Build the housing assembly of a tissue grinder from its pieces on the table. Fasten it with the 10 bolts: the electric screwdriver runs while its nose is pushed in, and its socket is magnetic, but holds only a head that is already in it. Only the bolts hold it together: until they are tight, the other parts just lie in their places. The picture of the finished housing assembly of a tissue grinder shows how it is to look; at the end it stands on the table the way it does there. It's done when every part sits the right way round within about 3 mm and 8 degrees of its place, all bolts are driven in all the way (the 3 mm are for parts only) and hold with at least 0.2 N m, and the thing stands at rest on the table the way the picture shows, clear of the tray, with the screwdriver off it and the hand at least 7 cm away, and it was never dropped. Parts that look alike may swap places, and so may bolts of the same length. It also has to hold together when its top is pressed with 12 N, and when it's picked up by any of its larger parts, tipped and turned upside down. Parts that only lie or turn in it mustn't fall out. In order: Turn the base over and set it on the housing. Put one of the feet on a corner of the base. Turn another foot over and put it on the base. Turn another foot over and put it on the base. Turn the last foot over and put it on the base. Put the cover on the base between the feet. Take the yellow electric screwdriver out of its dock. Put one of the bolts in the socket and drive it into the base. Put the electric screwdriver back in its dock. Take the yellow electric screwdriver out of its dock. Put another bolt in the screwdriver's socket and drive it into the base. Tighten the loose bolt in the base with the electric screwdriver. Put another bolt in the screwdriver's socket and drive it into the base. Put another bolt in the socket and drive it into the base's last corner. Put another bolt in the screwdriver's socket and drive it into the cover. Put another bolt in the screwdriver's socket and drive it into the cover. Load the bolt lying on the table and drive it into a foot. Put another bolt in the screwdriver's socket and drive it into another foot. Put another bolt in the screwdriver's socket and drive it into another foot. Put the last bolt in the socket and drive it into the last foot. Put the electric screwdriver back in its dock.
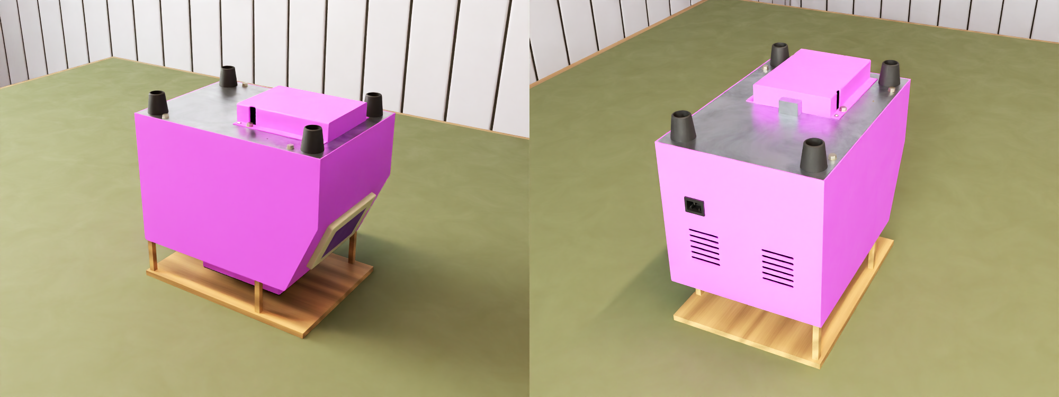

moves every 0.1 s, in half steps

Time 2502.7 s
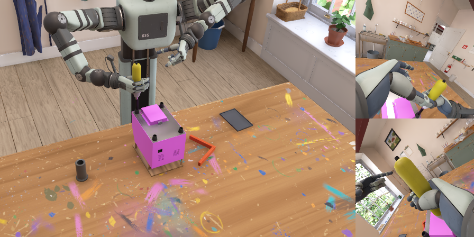C539 R485725577593497536535498407000t511548596i517537602m504532600r490536601e390688615 L499702582412534467465500594061t513511603i512411604m505463562r492466555e576668674

hold
R500496502
R500496500
hold
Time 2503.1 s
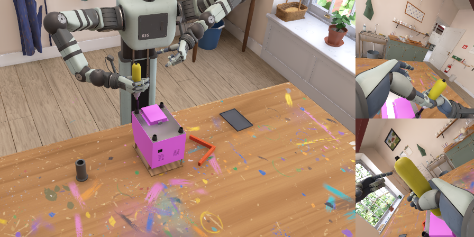C539 R484725577593496535535498406000t512548596i517537602m504532600r490536601e390688615 L499702582412534467465500594061t513511603i512411604m505463562r492466555e576668674

R502496502
hold
hold
hold
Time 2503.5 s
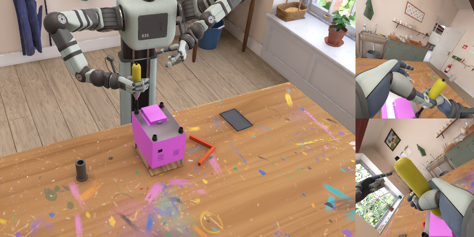C539 R484725576593496535535498406000t511548596i517537602m504532600r490536601e390688614 L499702582412534467465500594061t513511603i512411604m505463562r492466555e576668674

hold
hold
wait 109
R500498502
hold
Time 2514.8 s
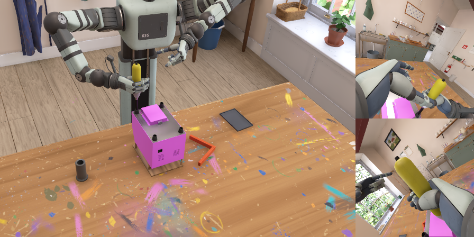C539 R484725576593496535535498406000t511548596i517537602m504532600r490536601e390688614 L499702582412534467465500594061t513511603i512411604m505463562r492466555e576668674

R502500502
hold
R502500504
R500502504
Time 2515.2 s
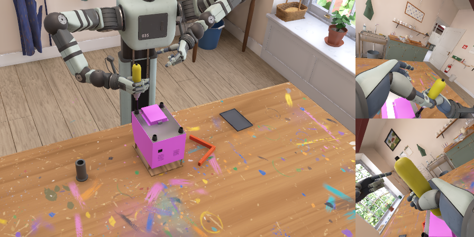C539 R485725576593496535535498406000t512548596i517537602m504532600r490536601e390688614 L499702582412534467465500594061t513511603i512411604m505463562r492466555e576668674

hold
R500500502
hold
R502500500
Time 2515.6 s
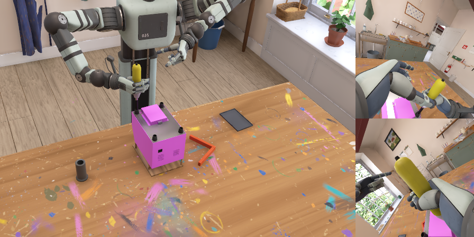C539 R485725576593497535535498407000t512548596i517537602m504532600r490536601e390688614 L499702582412534467465500594061t513511603i512411604m505463562r492466555e576668673

R502498500
hold
R500496504
R501496506
